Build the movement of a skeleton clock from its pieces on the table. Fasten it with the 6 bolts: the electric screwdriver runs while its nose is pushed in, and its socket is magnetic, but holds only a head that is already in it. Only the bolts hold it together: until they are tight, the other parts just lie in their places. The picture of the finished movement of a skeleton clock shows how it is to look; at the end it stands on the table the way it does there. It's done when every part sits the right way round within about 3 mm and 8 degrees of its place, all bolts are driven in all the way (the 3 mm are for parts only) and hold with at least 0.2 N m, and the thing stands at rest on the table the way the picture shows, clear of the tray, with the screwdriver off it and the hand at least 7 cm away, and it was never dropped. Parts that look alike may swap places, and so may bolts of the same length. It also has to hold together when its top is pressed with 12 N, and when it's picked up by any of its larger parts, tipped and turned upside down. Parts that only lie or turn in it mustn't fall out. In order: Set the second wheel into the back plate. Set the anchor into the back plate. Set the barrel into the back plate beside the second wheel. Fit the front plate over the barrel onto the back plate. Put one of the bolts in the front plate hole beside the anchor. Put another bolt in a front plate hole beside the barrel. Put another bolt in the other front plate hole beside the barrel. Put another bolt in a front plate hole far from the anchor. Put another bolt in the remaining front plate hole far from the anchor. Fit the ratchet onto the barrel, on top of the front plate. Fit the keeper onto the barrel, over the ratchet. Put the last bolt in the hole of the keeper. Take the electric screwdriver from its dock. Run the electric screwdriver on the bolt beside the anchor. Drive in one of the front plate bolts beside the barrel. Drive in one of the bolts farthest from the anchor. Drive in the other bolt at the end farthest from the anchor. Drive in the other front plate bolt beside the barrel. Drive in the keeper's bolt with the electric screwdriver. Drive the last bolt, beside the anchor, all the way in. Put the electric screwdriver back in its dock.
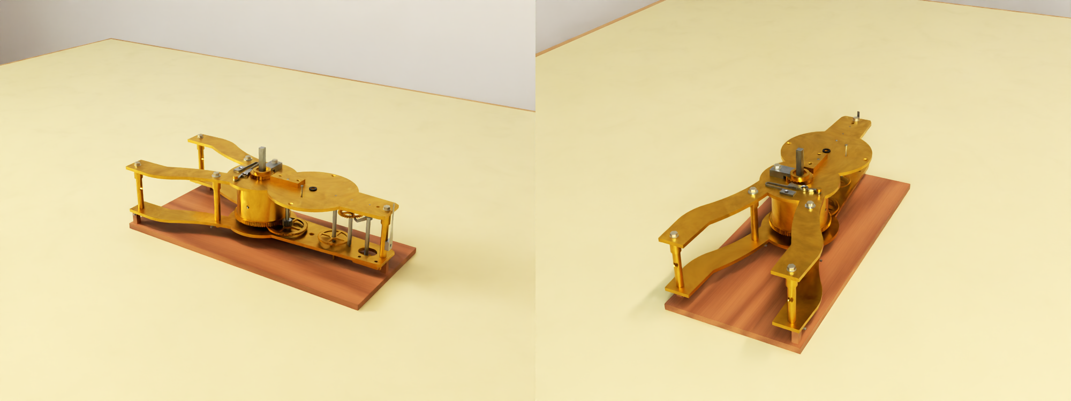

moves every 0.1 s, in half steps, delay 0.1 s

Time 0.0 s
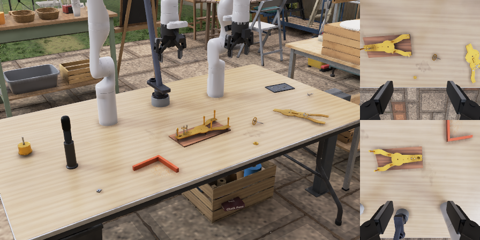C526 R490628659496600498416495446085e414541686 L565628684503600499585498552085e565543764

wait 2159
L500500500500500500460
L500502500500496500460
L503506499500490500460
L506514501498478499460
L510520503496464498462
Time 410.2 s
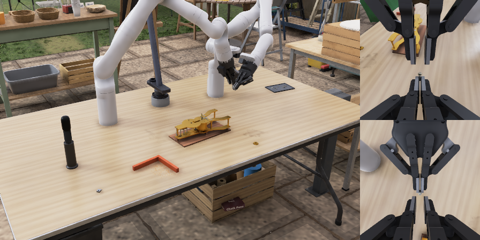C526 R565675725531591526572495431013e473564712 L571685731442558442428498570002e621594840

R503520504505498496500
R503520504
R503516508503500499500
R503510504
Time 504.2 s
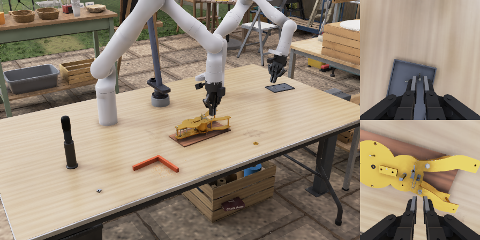C526 R532691665503600502563496578011e471565675 L637704807475596485441498581010e598592859

R500474500 L491530495
R498486499 L495522497
R497494501 L496516498e500512509
L496514498
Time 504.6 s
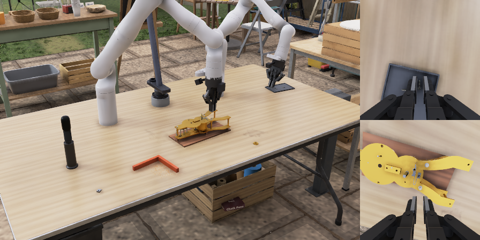C526 R532686665503600502563496578011e469563675 L636710806475596484440498580010e600596861

L498510499
hold
L498506499
L498506499500498500495
L498506499500500500495
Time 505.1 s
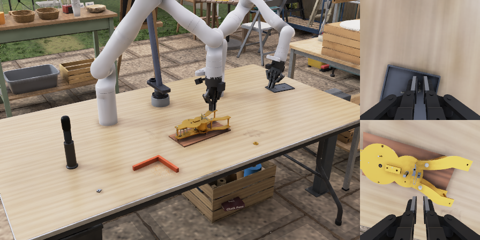C526 R532686666503600502562496578011e469563675 L635711806476596484440498580010e600596861

L497506501500500500500
L498500504
hold
hold
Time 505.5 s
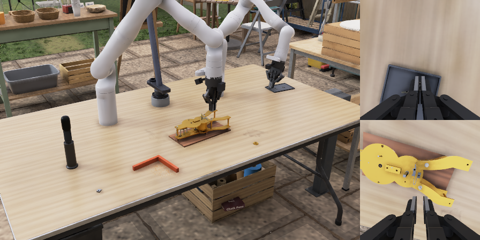C526 R532686666503600502562496578011e469563675 L635711806476596484440498580002e600596861

L500506500
hold
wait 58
R504500502500498500505 L500504500
R511498510498492499500 L500500500
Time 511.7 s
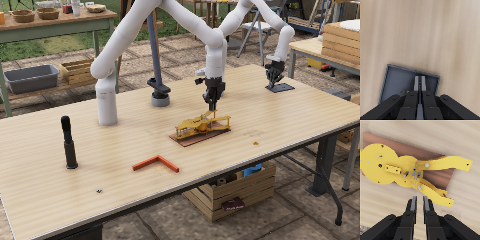C526 R532686666503600502562496578011e469563675 L635711806476596484439498580002e600596861

R519494524496484495500 L499492497500498500500
R533486540494472490496 L496478491501494498500
R545480553491460486500 L490466484503486495500
R554476564491452482500 L484466471506474492500e469432468
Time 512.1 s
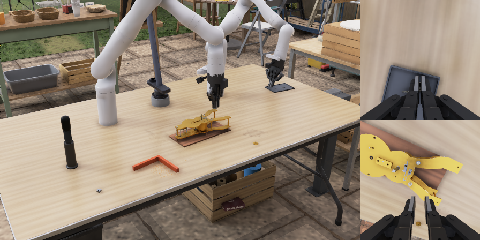C526 R539683672509600499545496589013e469562679 L634707804478596484435498576002e597591859

R558476571492448480500 L478472459509462491500e473404439
R553478566494452481500 L476480451511458492500e482392409
R548480563496456482500 L476486451512456490500e486394393
R546482558499458481500 L475488449512456490500e490402377
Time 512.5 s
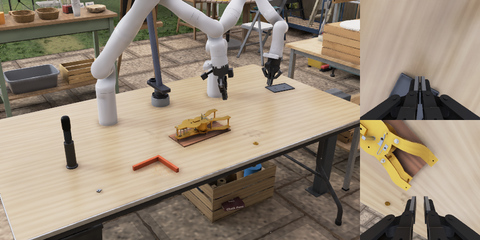C526 R550679685523597501510497599013e468560683 L629703795488599488416497554002e594570842

R548482559500458482500 L472488449514454491500e490410364
R549484557502458483500 L473486448513456493500e489422357
R546488551503462486500 L474486450512458495500
R538492540502470488500 L478486457513462496500e486456380
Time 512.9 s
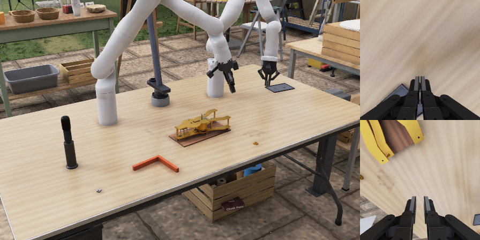C526 R560676696532594509483497598013e468561681 L623700785496600494404497527002e593557819

R533494535504474488500 L476488460513464498500e483464385
R529498531503478490500 L478488459513466498500
R523502521503486495500 L477492461512466499500e484482406
R517506520502490496500 L479492462512468499500
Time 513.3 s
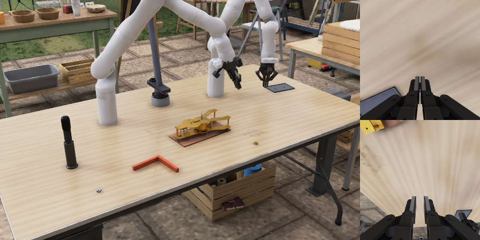C526 R567675703536592516465498594013e471563678 L618698776498600503400498500002e590549796

R515506515502492496500 L479492462511468501500e483492416
R511506510 L477490458512466502500
R505508503 L478486457514464503500e481496425
R505506503501500498500 L476486456513462505500e480500426
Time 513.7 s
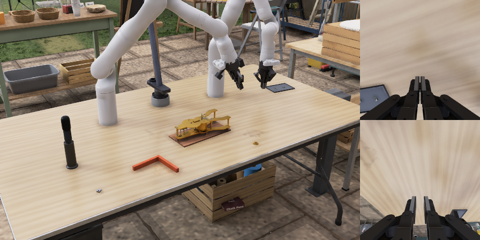C526 R570677705536591519461497592013e473566677 L613696768495599511403498474002e586547778

R504504502 L473484452513458505500e480504426
L469484448516454508500e483506425
L465484441515450510500e483512424
L460484438514448512500e486516423
